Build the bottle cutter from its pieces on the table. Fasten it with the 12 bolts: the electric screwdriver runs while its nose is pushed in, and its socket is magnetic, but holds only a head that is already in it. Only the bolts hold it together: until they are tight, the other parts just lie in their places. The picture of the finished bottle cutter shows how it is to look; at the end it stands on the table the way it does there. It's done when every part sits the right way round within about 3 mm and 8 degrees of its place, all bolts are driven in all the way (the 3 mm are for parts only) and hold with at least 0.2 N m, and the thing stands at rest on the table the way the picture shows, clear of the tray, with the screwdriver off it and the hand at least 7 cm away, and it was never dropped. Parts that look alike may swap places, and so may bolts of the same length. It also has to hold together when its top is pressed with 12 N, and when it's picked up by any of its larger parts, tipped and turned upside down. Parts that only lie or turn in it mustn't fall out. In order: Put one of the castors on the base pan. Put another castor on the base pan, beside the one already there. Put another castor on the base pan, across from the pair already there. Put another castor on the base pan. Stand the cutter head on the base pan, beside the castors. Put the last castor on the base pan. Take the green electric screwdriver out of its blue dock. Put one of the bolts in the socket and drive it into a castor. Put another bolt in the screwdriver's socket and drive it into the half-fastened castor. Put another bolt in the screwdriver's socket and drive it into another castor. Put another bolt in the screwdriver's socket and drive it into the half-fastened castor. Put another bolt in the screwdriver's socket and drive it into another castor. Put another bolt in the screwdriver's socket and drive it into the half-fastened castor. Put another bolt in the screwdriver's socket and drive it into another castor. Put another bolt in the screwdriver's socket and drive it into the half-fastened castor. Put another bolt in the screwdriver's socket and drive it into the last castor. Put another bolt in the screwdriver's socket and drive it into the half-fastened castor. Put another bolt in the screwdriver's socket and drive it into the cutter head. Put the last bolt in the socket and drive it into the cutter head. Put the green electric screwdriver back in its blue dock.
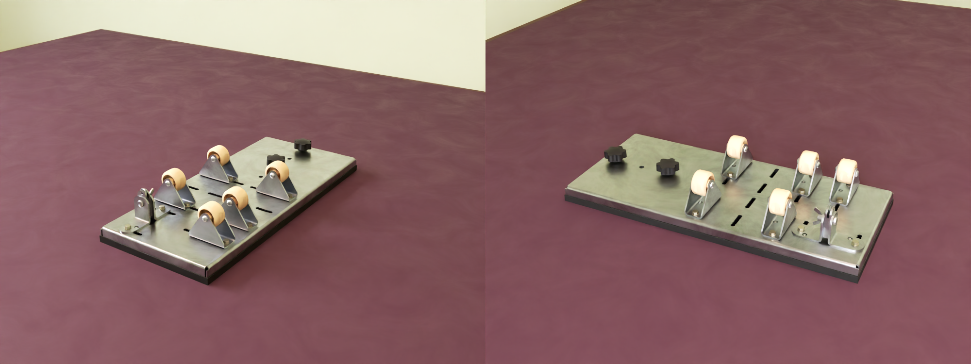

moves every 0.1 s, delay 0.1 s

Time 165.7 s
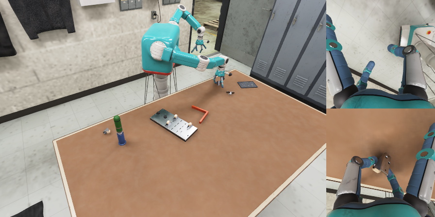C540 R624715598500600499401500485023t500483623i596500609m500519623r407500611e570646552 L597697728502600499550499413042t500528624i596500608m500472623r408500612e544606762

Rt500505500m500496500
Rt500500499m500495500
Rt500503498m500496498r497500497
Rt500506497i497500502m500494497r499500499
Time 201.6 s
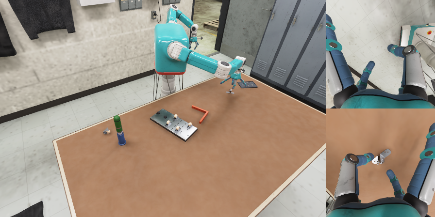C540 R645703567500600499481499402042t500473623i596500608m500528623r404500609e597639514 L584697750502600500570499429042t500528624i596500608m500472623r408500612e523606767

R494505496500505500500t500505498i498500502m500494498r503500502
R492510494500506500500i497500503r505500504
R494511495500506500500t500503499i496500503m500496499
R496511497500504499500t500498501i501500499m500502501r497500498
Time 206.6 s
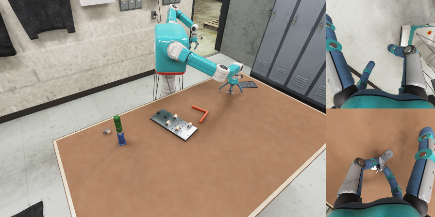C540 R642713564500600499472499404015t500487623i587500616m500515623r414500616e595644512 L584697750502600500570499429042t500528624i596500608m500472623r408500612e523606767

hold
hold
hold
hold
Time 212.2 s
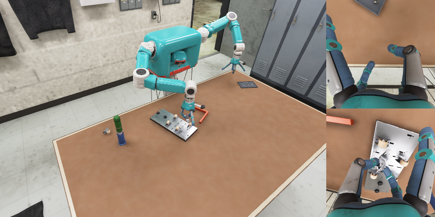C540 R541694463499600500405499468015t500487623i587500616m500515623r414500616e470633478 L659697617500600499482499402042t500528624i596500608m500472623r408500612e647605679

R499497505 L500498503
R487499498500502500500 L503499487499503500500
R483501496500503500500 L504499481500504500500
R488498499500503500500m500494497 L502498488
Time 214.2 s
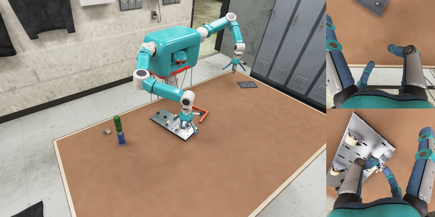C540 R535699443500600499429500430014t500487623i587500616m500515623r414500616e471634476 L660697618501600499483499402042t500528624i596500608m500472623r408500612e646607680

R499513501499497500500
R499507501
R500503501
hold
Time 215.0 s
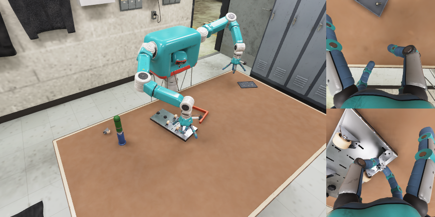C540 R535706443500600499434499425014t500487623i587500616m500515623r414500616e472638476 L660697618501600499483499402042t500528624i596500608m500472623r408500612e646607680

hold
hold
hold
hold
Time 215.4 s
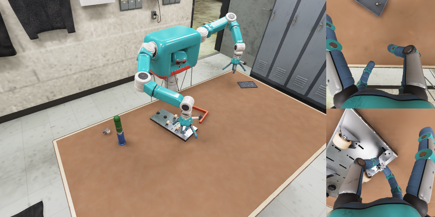C540 R535706443500600499434499425014t500487623i587500616m500515623r414500616e472638476 L660697618501600499483499402042t500528624i596500608m500472623r408500612e646607680

hold
hold
hold
hold
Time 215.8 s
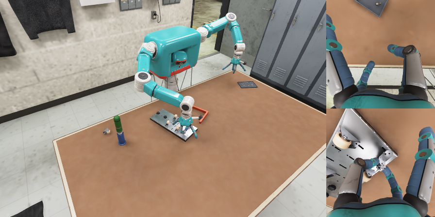C540 R535706443500600498434499425014t500487623i587500616m500515623r414500616e472638476 L660697618501600499483499402042t500528624i596500608m500472623r408500612e646607680

hold
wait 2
R499499501
R498502502500499499500
R497504503
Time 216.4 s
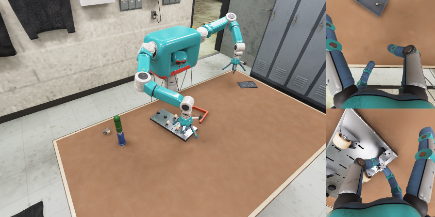C540 R535706443500600499434499425014t500487623i587500616m500515623r414500616e472638476 L660697618500600499483499402042t500528624i596500608m500472623r408500612e646607680

R498503502
R499501501499500500500
R500500501
R499500501
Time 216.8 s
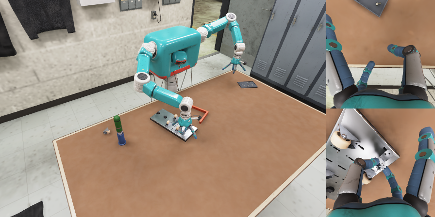C540 R534708444501600498435499424014t500487623i587500616m500515623r414500616e471639476 L660697618500600499483499402042t500528624i596500608m500472623r408500612e646607680

R500500500
R500500500
Rm500495498
hold
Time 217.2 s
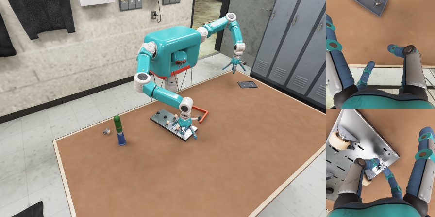C540 R534709444501600498435499424012t500488623i587500616m500513622r414500616e471639476 L660697618501600499483499402042t500528624i596500608m500472623r408500612e646607680

hold
hold
hold
hold
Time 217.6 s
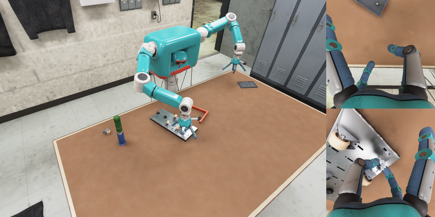C540 R534709444501600498435499424012t500488623i587500616m500513622r414500616e471639476 L660697618501600499483499402042t500528624i596500608m500472623r408500612e646607680

Rt500502499
hold
hold
hold
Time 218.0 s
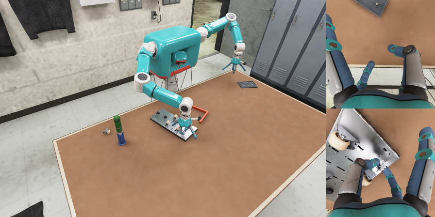C540 R534709444501600498435499424012t500488623i587500616m500513622r414500616e471639476 L660697618501600499483499402042t500528624i596500608m500472623r408500612e646607680

hold
hold
hold
hold
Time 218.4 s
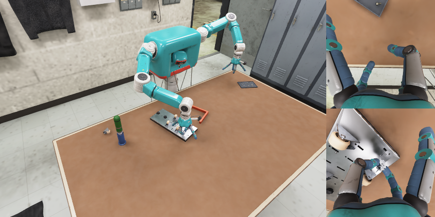C540 R534709444501600498435499424012t500488622i587500616m500513622r414500616e471639476 L660697618501600499483499402042t500528624i596500608m500472623r408500612e646607680

Rm500497499
Rt500501500m500499500
Rt500499500m500501500
Rt500498500m500502500
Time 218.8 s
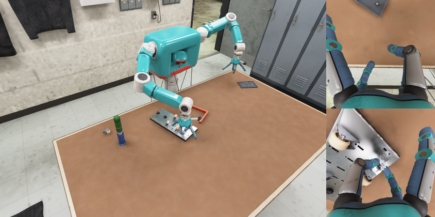C540 R534709444501600498435499424012t500488623i587500616m500514623r414500616e471639476 L660697618501600499483499402042t500528624i596500608m500472623r408500612e646607680

Rt500496500m500503500
Rt500495500m500504500
Rt500488500i504500497m500511500r496500497
Rt500488500i507500495m500511500r493500495
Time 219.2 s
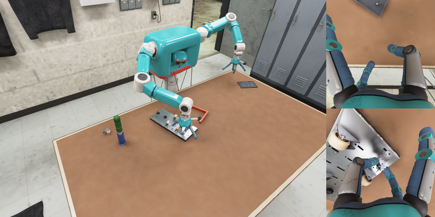C540 R534709444501600498435499424019t500485623i587500616m500516623r414500616e471639476 L660697618500600499483499402042t500528624i596500608m500472623r408500612e646607680

Ri508500494r492500494
Rr494500495
R499497501i504500497r496500497
R499491501
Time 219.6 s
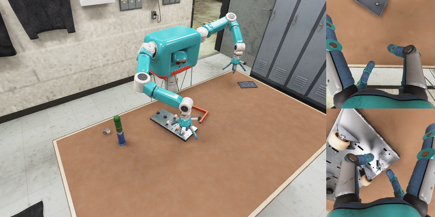C540 R534709444501600498435499424040t500473623i594500611m500526623r406500611e471639476 L660697618501600499483499402042t500528624i596500608m500472623r408500612e646607680

R500483500
R500479500
R499480500
R499484500
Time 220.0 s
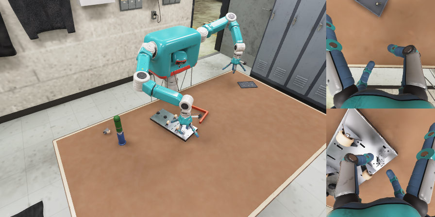C540 R534704444501600498435499424041t500473623i596500609m500527623r404500609e470636476 L660697618500600499483499402042t500528624i596500608m500472623r408500612e646607680

R500488501
R500492501
R500494501
hold
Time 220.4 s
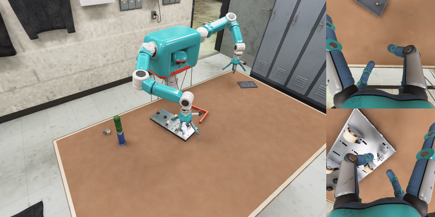C540 R534699444501600498435499424041t500473623i596500609m500527623r404500609e469634476 L660697618501600499483499402042t500528624i596500608m500472623r408500612e646607680

hold
hold
hold
hold
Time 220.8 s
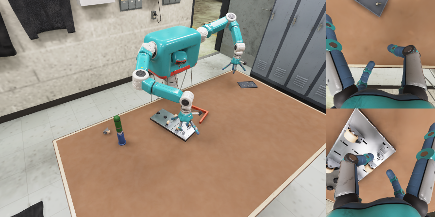C540 R534699444501600498435499424041t500473623i596500609m500527623r404500609e469634476 L660697618500600499483499402042t500528624i596500608m500472623r408500612e646607680

hold
R499498500
hold
hold
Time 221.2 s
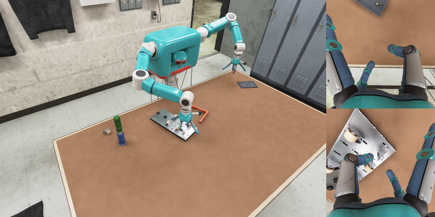C540 R534699444501600498435499424041t500473623i596500609m500527623r404500609e469634476 L660697618501600499483499402042t500528624i596500608m500472623r408500612e646607680

hold
hold
hold
hold
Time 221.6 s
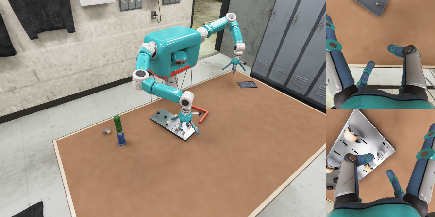C540 R534699444501600498435499424041t500473623i596500609m500527623r404500609e469634476 L660697618501600499483499402042t500528624i596500608m500472623r408500612e646607680

hold
hold
hold
hold
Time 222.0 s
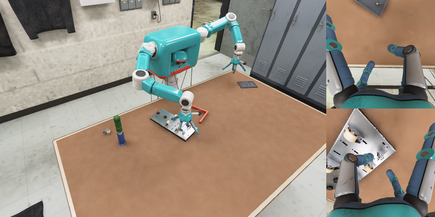C540 R534699444501600498435499424041t500473623i596500609m500527623r404500609e469634476 L660697618501600499483499402042t500528624i596500608m500472623r408500612e646607680

hold
hold
hold
hold
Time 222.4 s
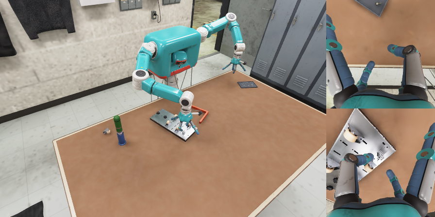C540 R534699444501600498435499424041t500473623i596500609m500527623r404500609e469634476 L660697618501600499483499401042t500528624i596500608m500472623r408500612e646607680

hold
hold
hold
hold
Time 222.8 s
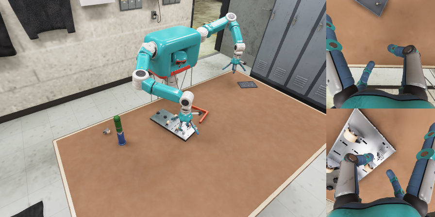C540 R534699444501600498435499424041t500473623i596500609m500527623r404500609e469634476 L660697618501600499483499401042t500528624i596500608m500472623r408500612e646607680

hold
hold
hold
hold
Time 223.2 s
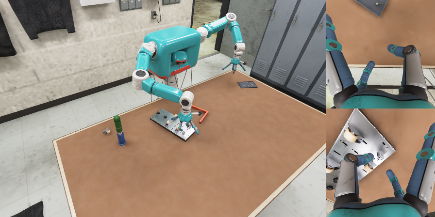C540 R534699444501600498435499424041t500473623i596500609m500527623r404500609e469634476 L660697618501600499483499401042t500528624i596500608m500472623r408500612e646607680

hold
hold
hold
hold
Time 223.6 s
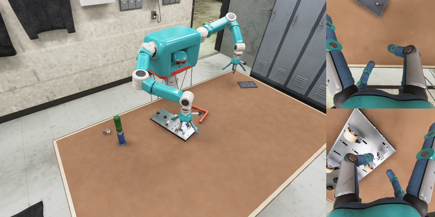C540 R534699444501600498435499424041t500473623i596500609m500527623r404500609e469634476 L660697618501600499483499401042t500528624i596500608m500472623r408500612e646607680

hold
hold
hold
hold
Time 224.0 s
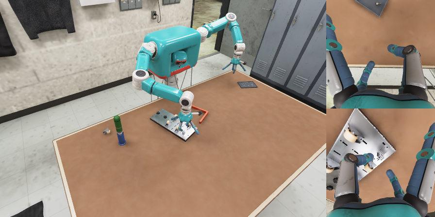C540 R534699444501600498435499424041t500473623i596500609m500527623r404500609e469634476 L660697618501600499483499401042t500528624i596500608m500472623r408500612e646607680

hold
hold
hold
hold
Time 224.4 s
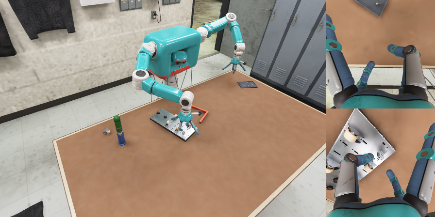C540 R534699444501600498435499424041t500473623i596500609m500527623r404500609e469634476 L660697618501600499483499401042t500528624i596500608m500472623r408500612e646607680

hold
hold
hold
hold
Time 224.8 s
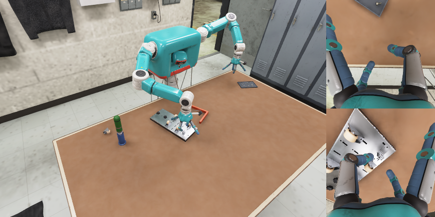C540 R534699444501600498435499424041t500473623i596500609m500527623r404500609e469634475 L660697618501600499483499401042t500528624i596500608m500472623r408500612e646607680

hold
hold
hold
hold
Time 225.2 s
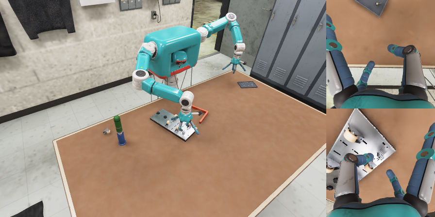C540 R534699444501600498435499424041t500473623i596500609m500527623r404500609e469634475 L660697618501600499483499401042t500528624i596500608m500472623r408500612e646607680

hold
hold
hold
hold
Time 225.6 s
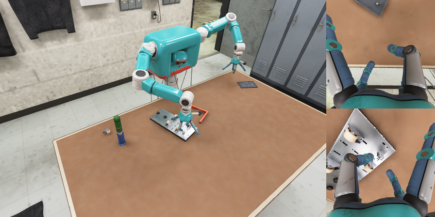C540 R534699444501600498435499424041t500473623i596500609m500527623r404500609e469634475 L660697618501600499483499401042t500528624i596500608m500472623r408500612e646607680

hold
hold
hold
hold
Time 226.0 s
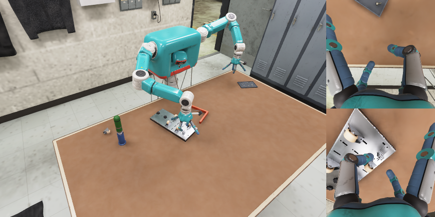C540 R534699444501600498435499424041t500473623i596500609m500527623r404500609e469634475 L660697618501600499483499401042t500528624i596500608m500472623r408500612e646607680

hold
hold
hold
hold
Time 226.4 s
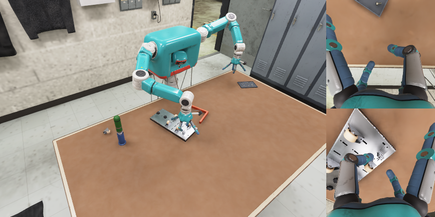C540 R534699444501600498435499424041t500473623i596500609m500527623r404500609e469634475 L660697618501600499483499401042t500528624i596500608m500472623r408500612e646607680

hold
hold
hold
hold
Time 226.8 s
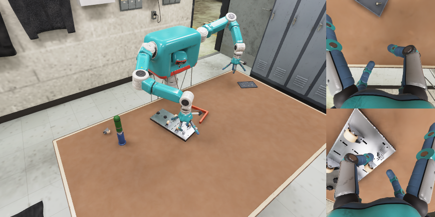C540 R534699444501600498435499424041t500473623i596500609m500527623r404500609e469634475 L660697618501600499483499401042t500528624i596500608m500472623r408500612e646607680

hold
hold
hold
hold
